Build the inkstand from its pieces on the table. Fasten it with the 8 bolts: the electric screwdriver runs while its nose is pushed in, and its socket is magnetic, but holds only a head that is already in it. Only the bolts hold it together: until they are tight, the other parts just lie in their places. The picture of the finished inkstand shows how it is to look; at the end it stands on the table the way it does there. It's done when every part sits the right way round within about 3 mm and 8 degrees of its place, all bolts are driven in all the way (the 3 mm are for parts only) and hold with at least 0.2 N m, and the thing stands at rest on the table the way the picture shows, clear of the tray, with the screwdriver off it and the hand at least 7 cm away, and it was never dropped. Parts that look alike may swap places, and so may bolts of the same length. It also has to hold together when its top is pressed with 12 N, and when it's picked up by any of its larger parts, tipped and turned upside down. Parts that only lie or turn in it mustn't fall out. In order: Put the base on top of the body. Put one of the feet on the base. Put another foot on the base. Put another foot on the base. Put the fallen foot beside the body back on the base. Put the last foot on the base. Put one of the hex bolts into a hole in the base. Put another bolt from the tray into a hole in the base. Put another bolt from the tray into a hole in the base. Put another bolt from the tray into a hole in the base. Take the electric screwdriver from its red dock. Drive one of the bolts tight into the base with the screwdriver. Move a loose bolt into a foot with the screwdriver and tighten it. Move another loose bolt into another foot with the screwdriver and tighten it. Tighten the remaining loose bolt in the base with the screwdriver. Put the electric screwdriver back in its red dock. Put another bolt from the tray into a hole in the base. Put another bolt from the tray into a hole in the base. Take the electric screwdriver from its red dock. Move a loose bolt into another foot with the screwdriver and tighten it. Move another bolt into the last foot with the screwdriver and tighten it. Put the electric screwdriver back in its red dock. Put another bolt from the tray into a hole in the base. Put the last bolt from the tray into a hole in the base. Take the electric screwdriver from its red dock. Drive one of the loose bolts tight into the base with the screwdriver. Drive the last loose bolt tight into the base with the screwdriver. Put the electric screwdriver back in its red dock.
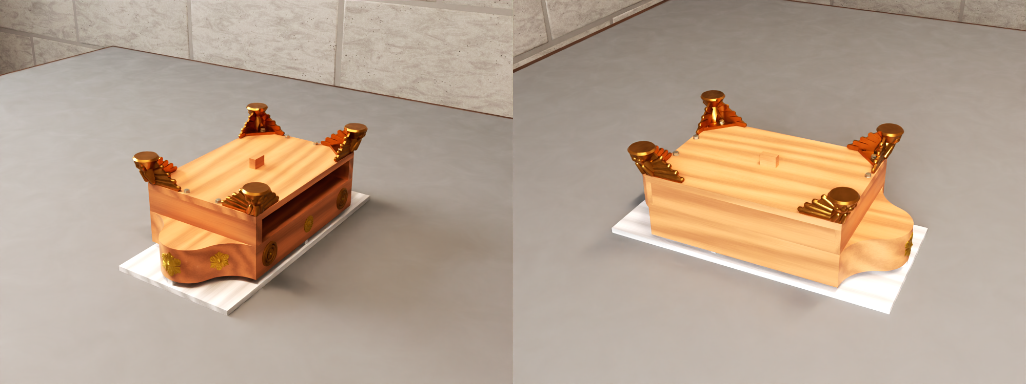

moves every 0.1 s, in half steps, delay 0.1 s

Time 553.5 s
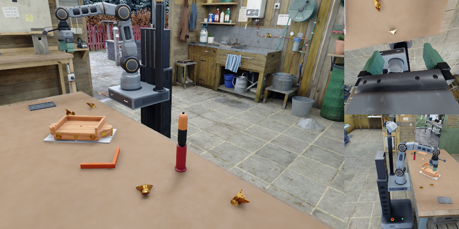C523 R345548599500600501431500572094e421493636

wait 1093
B499500502
R502500497 B498500507
R506500490500496500500 B495500514
R510500483500494500500 B492500522
R512500479500494500500 B490500529
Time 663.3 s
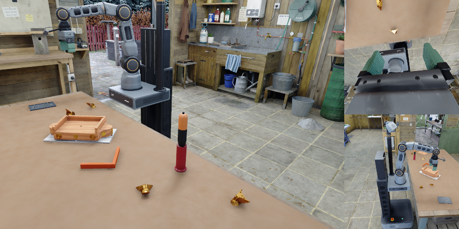C523 R349548596500600501427500568094e423493636

R515498479500494500500 B488500537
R513500478500492500500 B485499543
R514500480500492500500 B483499549
R515500483500494500500 B481499554
R515500483500496500500 B479499559
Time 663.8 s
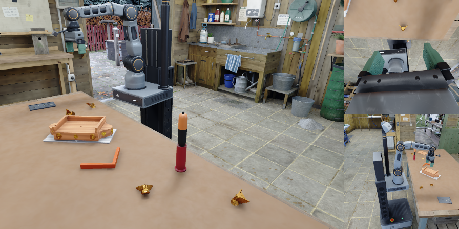C523 R368548583500600501414499551094e431493639

R515500486500496500500 B477499566
R517498487498494499500 B475498570
R514500488498494499500 B473498575
R515500490500496500500 B472498578
R511500493500496500500 B472498580
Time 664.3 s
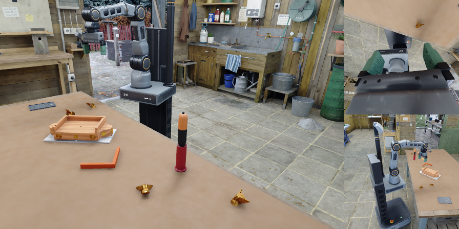C523 R400548575500600501403499523094e443493648

R509500493500496500500 B471498584
R509498496 B470497586
R511500497500498500500 B469497588
R508500498 B469497587
B469497586
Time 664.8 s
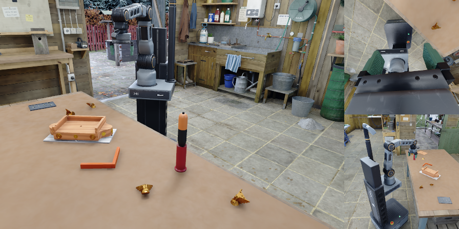C523 R438548578499600501401499489094e453493661

B468497587
B469497587
B470497585
R496500500 B471497583
R494500499 B471498580
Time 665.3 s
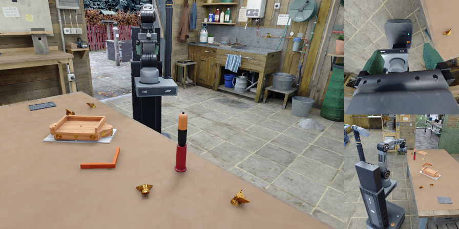C523 R470548594499600501409499459094e459493677

R489500498500502500500 B472498576
R488500497500504500500 B474498574
R488500497 B475498571
R489500496500502500500 B477498565
R485500493500504500500 B479498559
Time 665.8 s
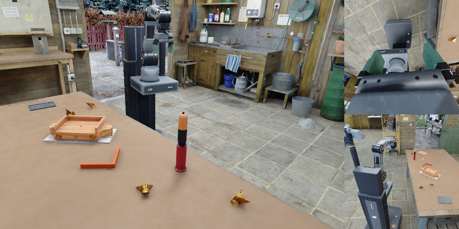C523 R488548613499600500421499438094e459493692

R482500491500506500500 B481498554
R480500490500506500500 B483499548
R480500490500506500500 B486499541
R479500488500506500500 B488499535
R481500489500504500500 B490499529
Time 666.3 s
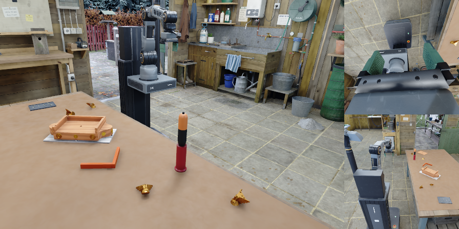C523 R495548625499600500429500430094e457493700

R480500490500504500500 B492499522
R478500489500506500500 B495499515
R479500488500508500500 B498499508
R479500488500508500500 B502499503
R483502490 B507499502
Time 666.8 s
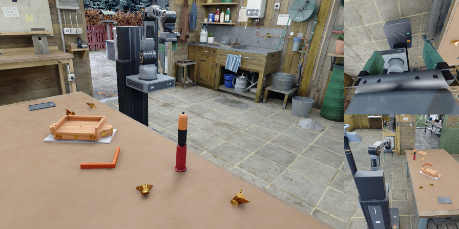C523 R492548626499600500428500430094e456493702

R488500493500502500500 B513499502
R495500497500502500500 B519499503
B525499504
R503502499 B531500506
R504500500 B537500507
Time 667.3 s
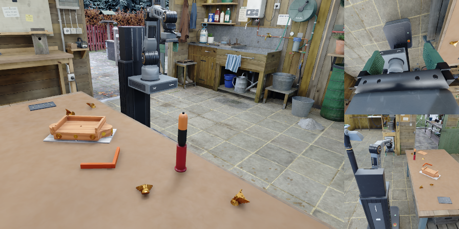C523 R497548617500600500426500432094e462493694

R506500501500498500500 B543500507
B548500506
B553501507
B557501506
B562501505
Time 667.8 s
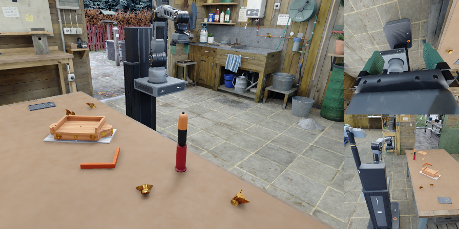C523 R515548599500600500428500431094e480493675

R498500499 B565501503
B568501503
R498500499500502500500 B571501503
B573501502
B575501501
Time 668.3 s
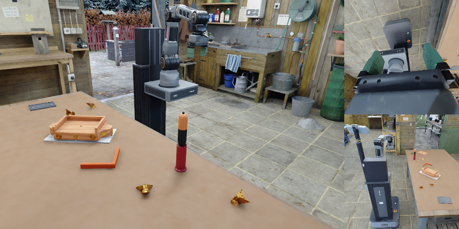C523 R540548573500600500427500431094e504493649

R498502499 B577501500
B577501500
R498500499 B577501499
R498498499 B577501498
R497498498500502500500 B577501498
